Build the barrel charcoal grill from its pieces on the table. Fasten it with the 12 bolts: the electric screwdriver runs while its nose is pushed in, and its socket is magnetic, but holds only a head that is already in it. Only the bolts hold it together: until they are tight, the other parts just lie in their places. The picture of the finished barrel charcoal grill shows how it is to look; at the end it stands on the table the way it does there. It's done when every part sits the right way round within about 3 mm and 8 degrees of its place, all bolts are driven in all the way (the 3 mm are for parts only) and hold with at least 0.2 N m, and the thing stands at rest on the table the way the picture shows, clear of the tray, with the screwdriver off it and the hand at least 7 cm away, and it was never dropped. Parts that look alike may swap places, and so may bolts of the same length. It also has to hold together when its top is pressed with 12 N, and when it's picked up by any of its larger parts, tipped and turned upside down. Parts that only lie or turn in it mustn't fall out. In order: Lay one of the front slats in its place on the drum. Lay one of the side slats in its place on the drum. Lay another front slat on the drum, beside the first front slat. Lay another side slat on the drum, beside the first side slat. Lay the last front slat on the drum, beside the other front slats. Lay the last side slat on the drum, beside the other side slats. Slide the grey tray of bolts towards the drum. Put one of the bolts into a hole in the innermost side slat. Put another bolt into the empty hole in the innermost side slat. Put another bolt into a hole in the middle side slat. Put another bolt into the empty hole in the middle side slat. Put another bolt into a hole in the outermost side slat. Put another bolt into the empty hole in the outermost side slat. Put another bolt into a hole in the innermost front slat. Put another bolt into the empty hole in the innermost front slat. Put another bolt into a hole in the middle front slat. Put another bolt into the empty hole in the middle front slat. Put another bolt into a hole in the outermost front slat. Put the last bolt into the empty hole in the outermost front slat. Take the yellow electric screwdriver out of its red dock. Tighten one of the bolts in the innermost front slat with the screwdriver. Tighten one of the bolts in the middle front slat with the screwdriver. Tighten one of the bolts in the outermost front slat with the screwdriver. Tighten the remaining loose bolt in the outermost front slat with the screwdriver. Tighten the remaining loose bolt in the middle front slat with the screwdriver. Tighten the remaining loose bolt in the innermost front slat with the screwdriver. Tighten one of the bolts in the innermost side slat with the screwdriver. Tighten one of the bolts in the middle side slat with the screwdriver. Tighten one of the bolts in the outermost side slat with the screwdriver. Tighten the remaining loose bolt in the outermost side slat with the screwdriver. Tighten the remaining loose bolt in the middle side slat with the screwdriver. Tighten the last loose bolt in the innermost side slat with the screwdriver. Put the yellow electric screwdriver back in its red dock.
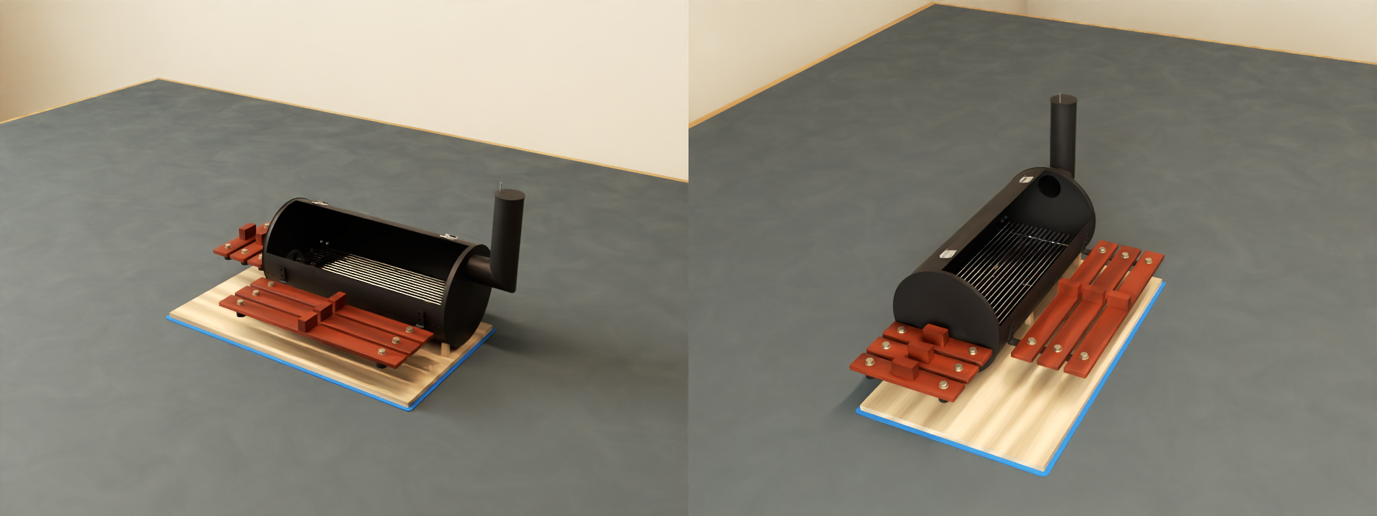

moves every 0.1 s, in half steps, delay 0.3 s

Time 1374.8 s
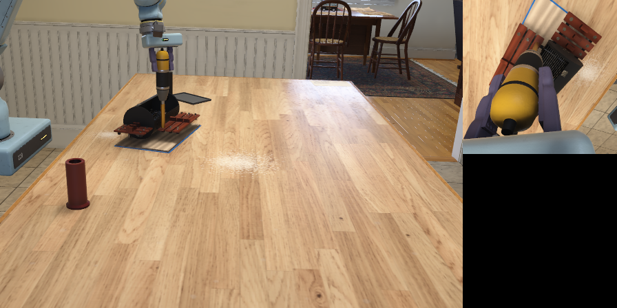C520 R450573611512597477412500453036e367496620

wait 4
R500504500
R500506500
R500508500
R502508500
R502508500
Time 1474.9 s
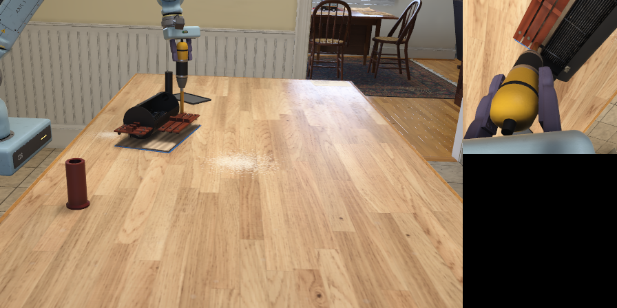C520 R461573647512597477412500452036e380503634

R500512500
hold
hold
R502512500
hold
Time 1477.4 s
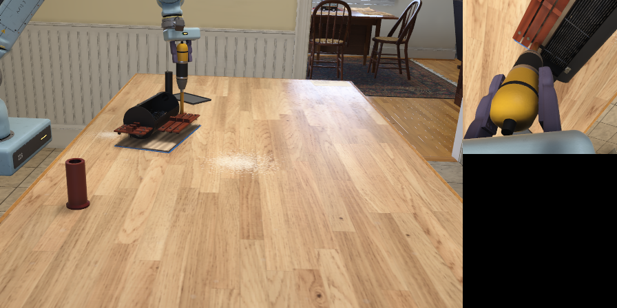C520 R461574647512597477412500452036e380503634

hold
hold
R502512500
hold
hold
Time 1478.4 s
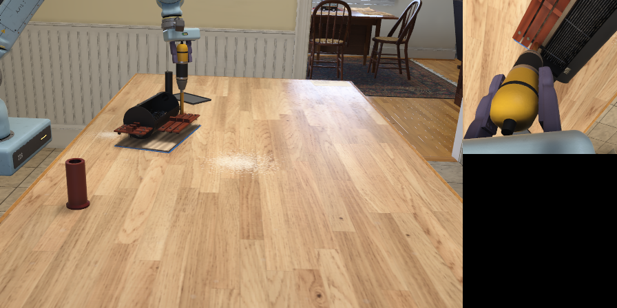C520 R461574647513597477413500452036e380503634

hold
R502512500
hold
hold
hold
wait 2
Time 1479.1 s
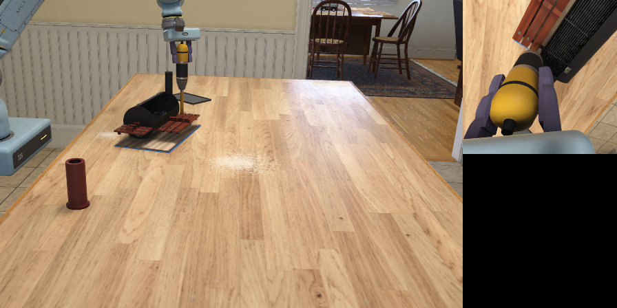C520 R461574647512597477412500452036e380503634

hold
hold
hold
hold
hold
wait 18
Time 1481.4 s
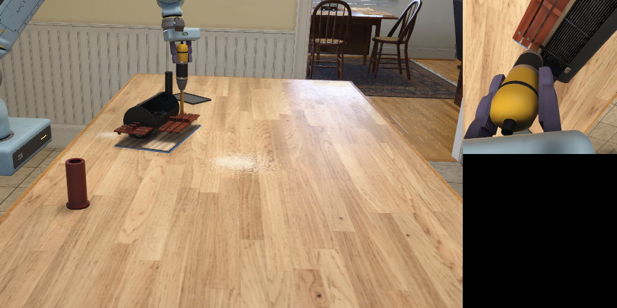C520 R461574647512597477412500452036e380503634

hold
hold
hold
hold
hold
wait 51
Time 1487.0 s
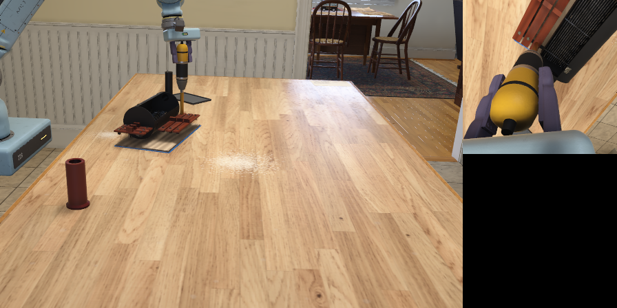C520 R461574647512597477412500452036e380503634

hold
hold
hold
hold
hold
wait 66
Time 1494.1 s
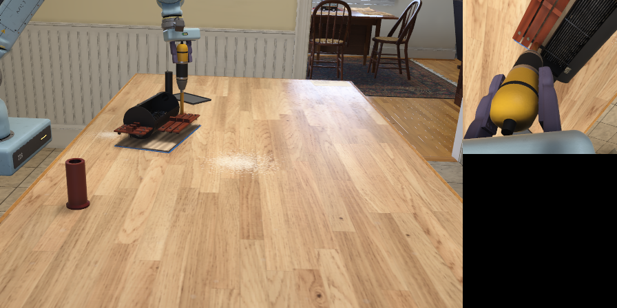C520 R461574647512597477412500452036e380503634

R500510500
R500506500
R500496500
R500484498
R496472488500504500500
R491452474500508500500
R484450455500510500500
R478458435500514500500
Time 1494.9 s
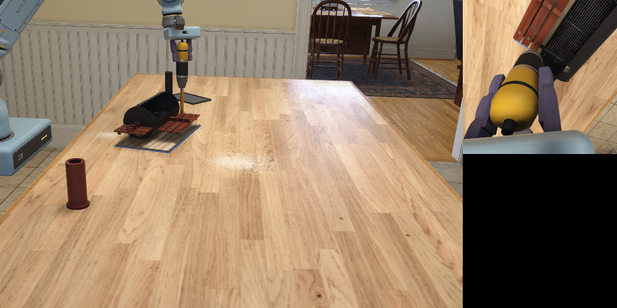C520 R461572647512597477412500453036e380503634

R471462419500520498500
R471468411500522498500
R469476407500520500500
R467480403498520500500
R467482403500520500500
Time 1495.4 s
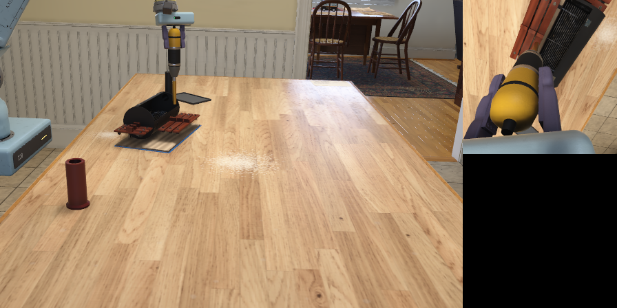C520 R455561630509597476406500465036e372498629

R469486401500520500500
R469488401500520500500
R467486407500520500500
R469486407500520500500
R469486403498522500500
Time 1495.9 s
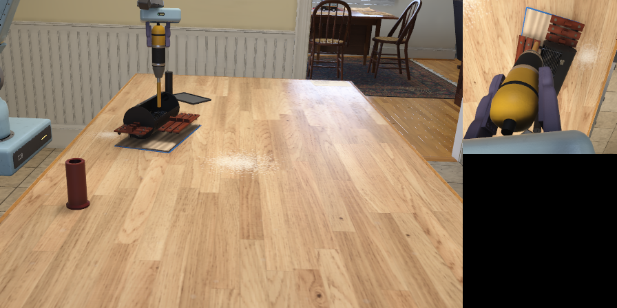C520 R446556603504597474401500484036e364494621

R471488403498520500500
R471490403500520500500
R469490403500520500500
R469490401500520500500
R471490403500520498500
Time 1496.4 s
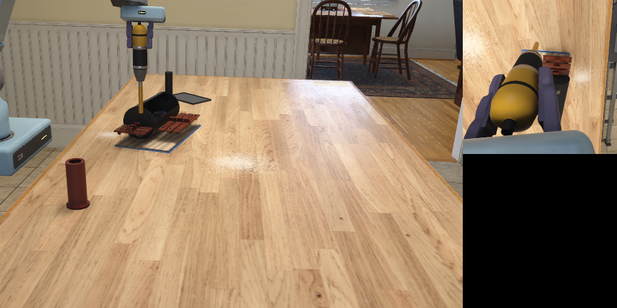C520 R437553574498596474400499506036e361493613

R471494403500520498500
R469494405500520500500
R467492403498522500500
R469494401498522500500
R471498403500520500500
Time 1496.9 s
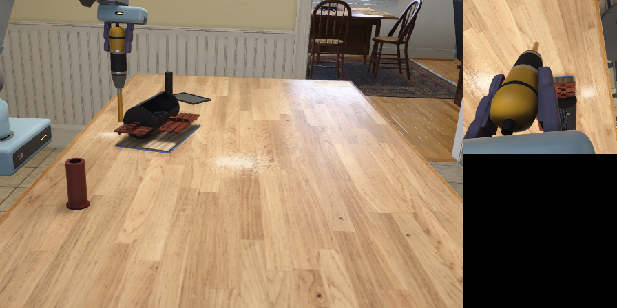C520 R429552550494597475403500523036e362495605

R471502403500520500500
R471504403498520500500
R471508411498518500500
R475512427500516500500
R482512445500512500500
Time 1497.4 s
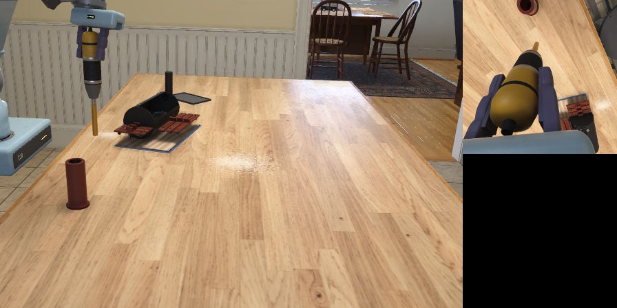C520 R421551523488596476409499542036e366502592

R489510464500508500500
R493506484
hold
R500498500498500498500
hold
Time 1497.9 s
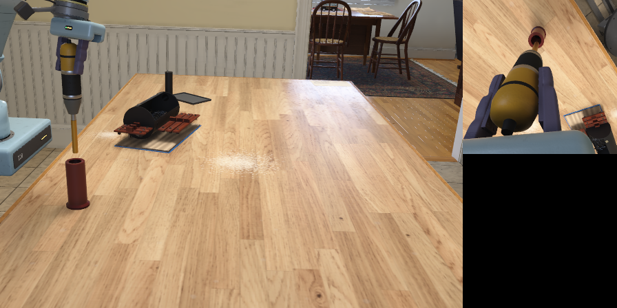C520 R416555507485596478415499552036e370510580

hold
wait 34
R500498500
R498510498
R498532494500502502500
R496556492e496506486
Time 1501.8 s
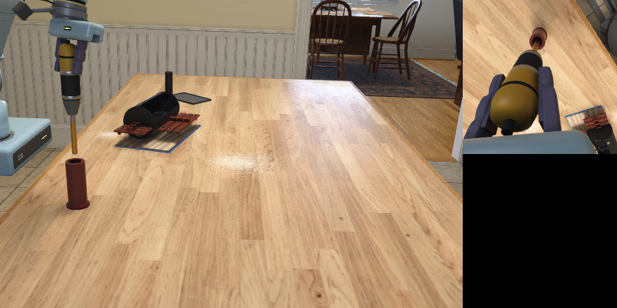C520 R416555507486596477415500552036e369510580

R498572494e487504480
R498574500e485502478
R502570506e485502480
R504552508500498498500
R502526506
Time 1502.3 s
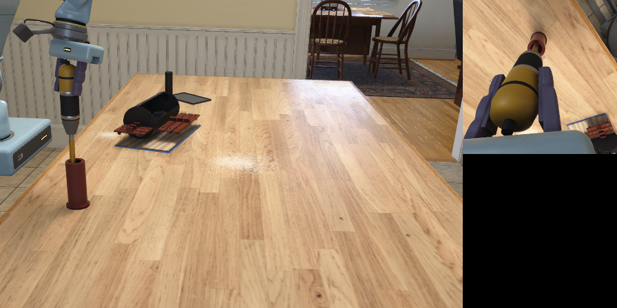C520 R415569505485596478415499553036e368511576

R502508504
hold
hold
hold
hold
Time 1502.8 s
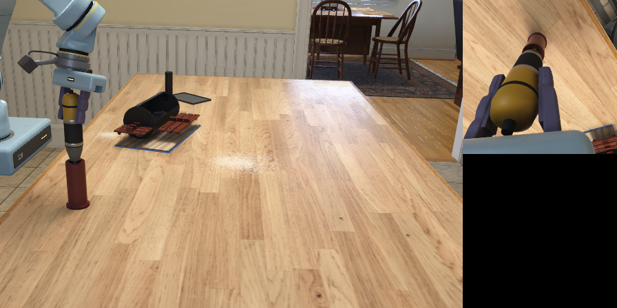C520 R415579507485596478415499552036e367512575

hold
hold
R500500502
R500510502
R500516500
R500514500
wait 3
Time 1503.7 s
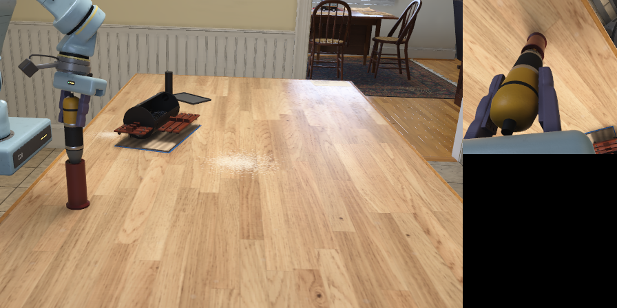C520 R415581507485596478415499552036e367512574

hold
hold
hold
R500500500500500498520
hold
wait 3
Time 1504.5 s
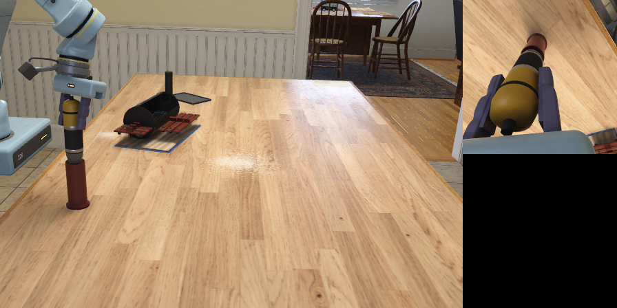C520 R415582507486596477415500552052e367512574

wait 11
R498496502
R494488504
R492474504
R492456502
R494436504
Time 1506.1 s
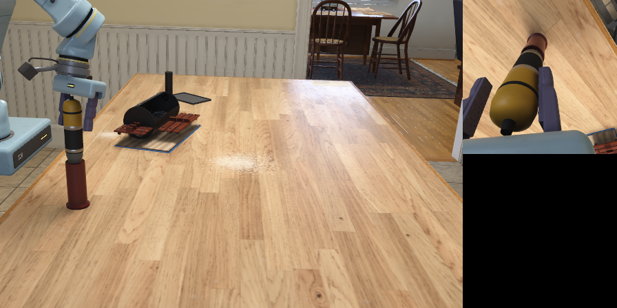C520 R415582507486596477415500552056e367512575

R492424504
R486418502
R478420501
R470428499
R468442499
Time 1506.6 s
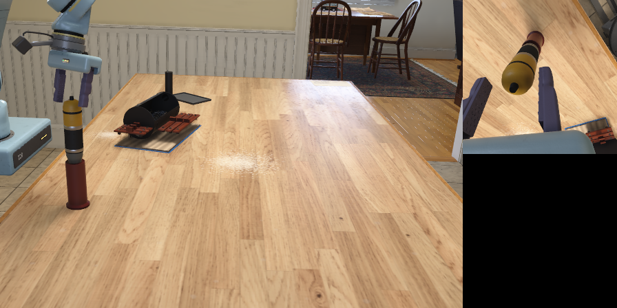C520 R413566508486596477415500552056e363507578

R478462501
R490478502
hold
R498498500
hold
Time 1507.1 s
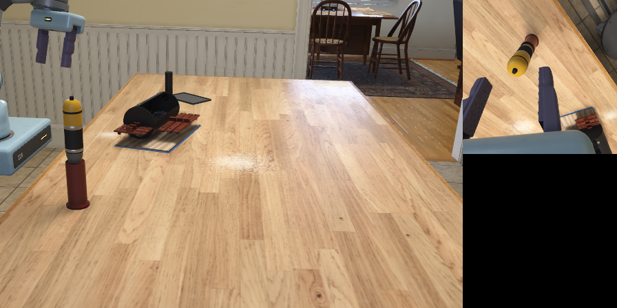C520 R406550508486596477415500552056e359504581

hold
hold
hold
hold
hold
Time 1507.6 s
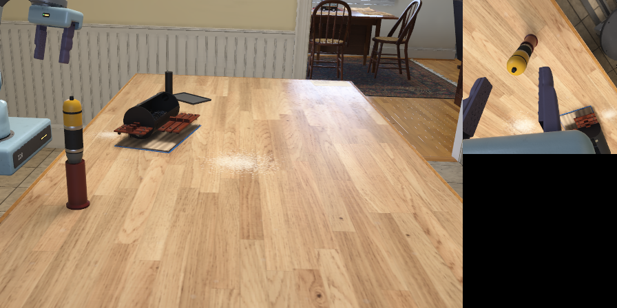C520 R406549508486596477415500552056e359503581

hold
hold
hold
hold
hold
